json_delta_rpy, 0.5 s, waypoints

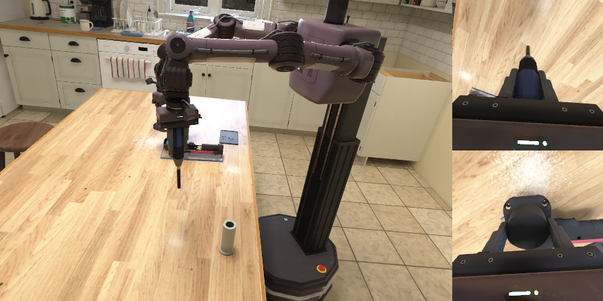R 622 -284 156, 0 0 -100, -71 -71 -1, 65. L 657 193 272, -3 -6 -100, 100 8 -4, 32. Base. Camera 826 1017 725, -32 -81 -48, -94 32 9

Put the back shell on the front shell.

{"right": {"position": {"x": -0.7, "y": 0.2, "z": 0.8}, "rotation": {"roll": -0.1, "pitch": 0.1, "yaw": 0.0}, "grip": 0.50}, "left": {"position": {"x": -0.4, "y": 0.3, "z": 1.5}, "rotation": {"roll": -0.1, "pitch": 0.0, "yaw": 0.0}, "grip": 0.00}, "base": {"forward": -7.5, "left": -21.1, "turn_left": 0.0}}
